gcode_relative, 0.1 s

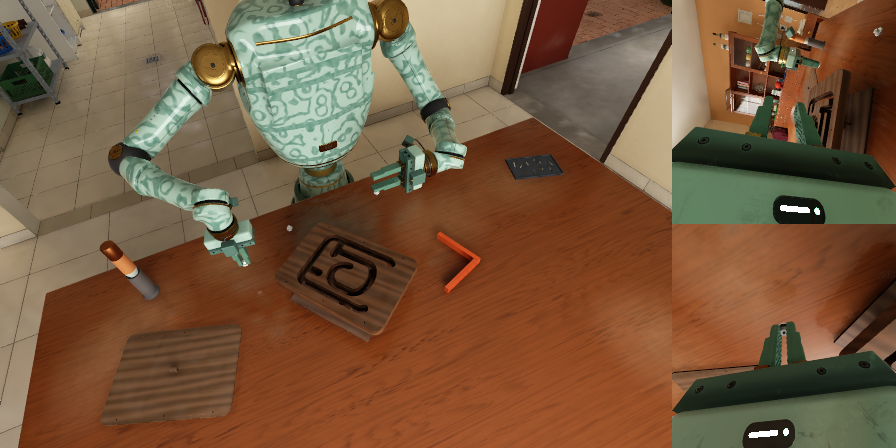R 405 -345 86, 1 4 -100, 18 98 4, 9. L 428 34 215, 0 -100 0, 0 0 -100, 30. Base. Camera 1044 -242 840, -64 16 -75, 37 92 -11

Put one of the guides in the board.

T1 G91 G1 X1.4 Y9.8 Z17.4 A2.6 B-0.3 C0.2 S7.4
